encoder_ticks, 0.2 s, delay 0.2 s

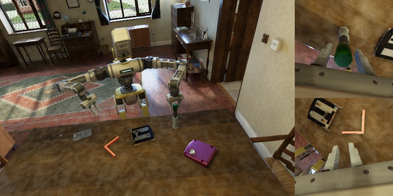R joints 71 83 -58 120 -78 79 -3, 394 -293 283, 25 34 -91, 66 -75 -10, 24. L joints 90 50 -90 92 -91 89 -138, 487 261 201, 1 0 -100, 0 -100 0, 55. Torso joints 420. Base. Camera 1386 -146 987, -80 18 -57, 29 95 -11
2856,2989,1393,3408,1157,2948,2011,24,3067,2618,1024,3094,1014,3064,477,55,420,0,0,2048

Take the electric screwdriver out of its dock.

2856,2989,1393,3408,1157,2947,2011,24,3034,2614,1013,3087,991,3027,475,55,420,0,0,2048
